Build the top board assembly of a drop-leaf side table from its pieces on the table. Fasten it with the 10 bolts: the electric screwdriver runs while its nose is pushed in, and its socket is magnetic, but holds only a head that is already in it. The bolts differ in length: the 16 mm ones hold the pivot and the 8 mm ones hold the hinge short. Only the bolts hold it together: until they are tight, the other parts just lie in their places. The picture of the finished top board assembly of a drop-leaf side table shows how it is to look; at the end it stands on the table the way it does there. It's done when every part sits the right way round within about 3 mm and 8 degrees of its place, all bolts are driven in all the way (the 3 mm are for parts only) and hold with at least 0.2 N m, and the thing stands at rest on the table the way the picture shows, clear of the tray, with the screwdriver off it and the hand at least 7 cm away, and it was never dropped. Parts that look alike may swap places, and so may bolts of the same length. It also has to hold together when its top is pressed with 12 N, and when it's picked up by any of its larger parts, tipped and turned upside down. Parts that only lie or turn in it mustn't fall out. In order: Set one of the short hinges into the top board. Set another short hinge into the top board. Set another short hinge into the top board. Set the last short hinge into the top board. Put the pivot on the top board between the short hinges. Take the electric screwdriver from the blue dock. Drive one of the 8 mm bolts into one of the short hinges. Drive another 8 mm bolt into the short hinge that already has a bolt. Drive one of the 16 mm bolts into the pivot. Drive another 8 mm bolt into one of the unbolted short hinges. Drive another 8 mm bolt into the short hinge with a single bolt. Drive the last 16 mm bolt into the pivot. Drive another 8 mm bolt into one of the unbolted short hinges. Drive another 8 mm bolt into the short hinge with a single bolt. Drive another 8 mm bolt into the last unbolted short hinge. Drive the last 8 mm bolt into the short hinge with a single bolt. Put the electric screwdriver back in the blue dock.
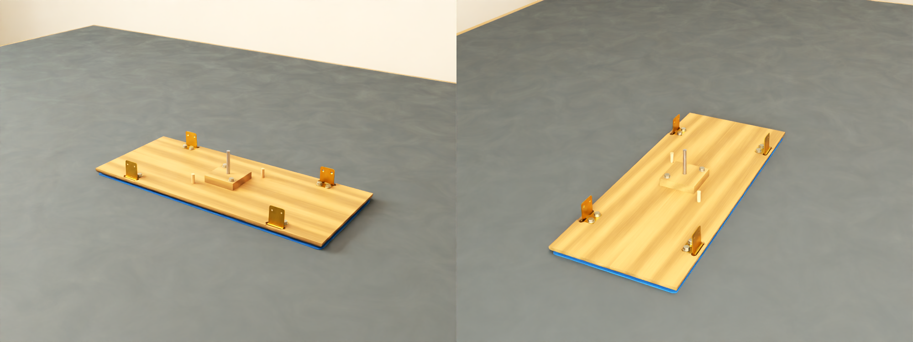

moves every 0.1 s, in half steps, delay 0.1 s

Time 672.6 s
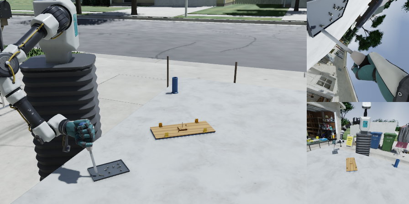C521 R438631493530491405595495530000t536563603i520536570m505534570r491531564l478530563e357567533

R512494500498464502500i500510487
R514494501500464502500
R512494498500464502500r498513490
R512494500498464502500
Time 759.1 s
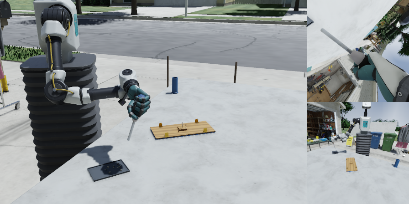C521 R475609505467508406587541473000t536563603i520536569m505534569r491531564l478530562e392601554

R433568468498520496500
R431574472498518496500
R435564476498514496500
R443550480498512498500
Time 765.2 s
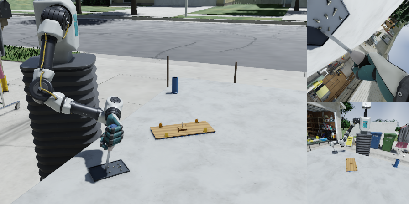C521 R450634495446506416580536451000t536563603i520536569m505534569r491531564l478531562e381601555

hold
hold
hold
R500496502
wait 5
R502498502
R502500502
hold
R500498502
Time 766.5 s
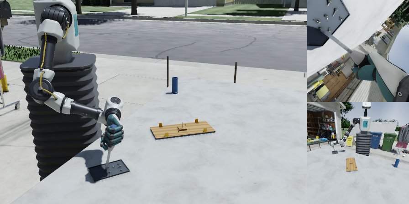C521 R450635495446506416580536451000t536563603i520536569m505534569r491531564l478531562e382601555

R500498502
hold
hold
R500498502r499512490
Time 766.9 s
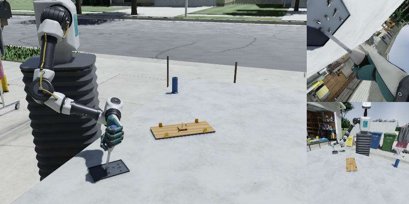C521 R450635495446506416580536451000t536563603i520536569m505534569r491531564l478531562e382601555

hold
hold
R500496502
hold
hold
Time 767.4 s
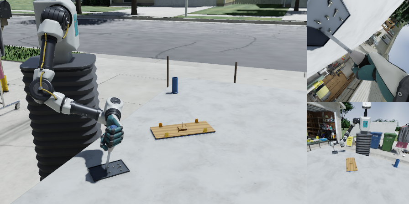C521 R450635495446506416580536451000t536563603i520536569m505534569r491531564l478531562e382601555

hold
Rl502509484
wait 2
Rr498513491
hold
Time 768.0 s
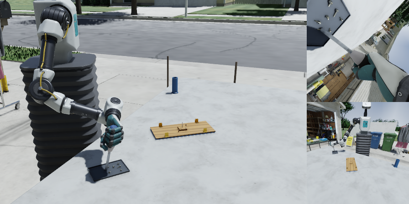C521 R450635495446506416580536451000t536563603i520536569m505534569r491531564l478530562e382601555

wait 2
R500496504l501509485
R496496506500496498500
R492496506500494498500
R490496506502492500500i501510487
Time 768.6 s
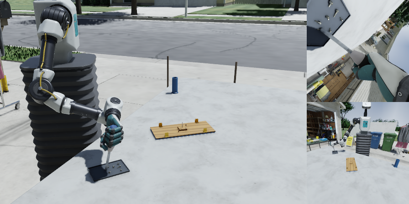C521 R449635496447506415581535453000t536563603i520536569m505534569r491531564l478530562e379601554

R488498508502490500500
R486496509500486500500
R484496511500482500500
R482498513500478500500
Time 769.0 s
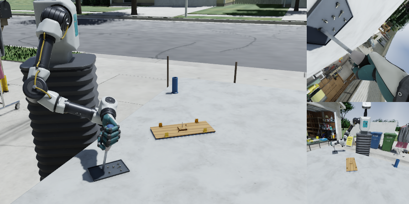C521 R447635497455507411584535460000t536563603i520536569m505534569r491531564l478530562e373597552

R482498513500476500500
R484496513500478498500
R488496510500482500500
R492498510500486500500
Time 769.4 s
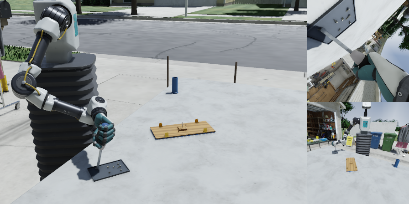C521 R443635499470506405590535474000t536563603i520536569m505534569r491531564l478530562e364591548

R494498508500488500500
R496496508500490500500
R496496504500494500500
hold
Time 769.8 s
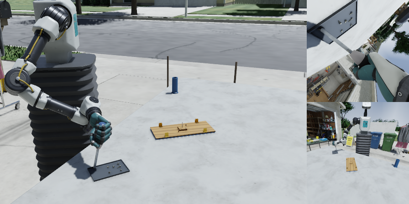C521 R442635500477506403592535481000t536563603i520536569m505534569r491531564l478530562e360587546

hold
hold
hold
hold
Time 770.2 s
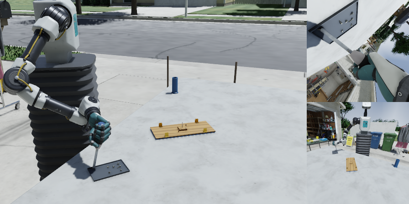C521 R442635500478506403592535481000t536563603i520536569m505534569r491531564l478530562e360587546

hold
hold
Ri500509486
hold
hold
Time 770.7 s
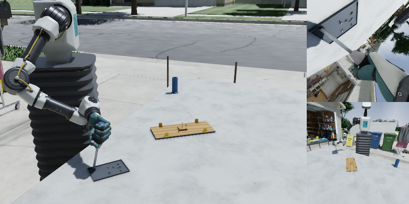C521 R442635500478506403592535481000t536563603i520536569m505534569r491531564l478530562e360587546

hold
hold
hold
Rl502509485
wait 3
